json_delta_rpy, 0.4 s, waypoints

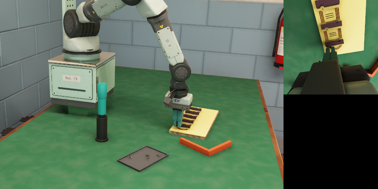R 433 -123 38, 2 15 -99, 99 -13 0, 5. Camera 577 -1385 552, -21 93 -31, 97 24 4

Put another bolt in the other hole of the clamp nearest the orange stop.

{"arm": {"position": {"x": 0.0, "y": 0.0, "z": -4.6}, "grip": 0.08}}
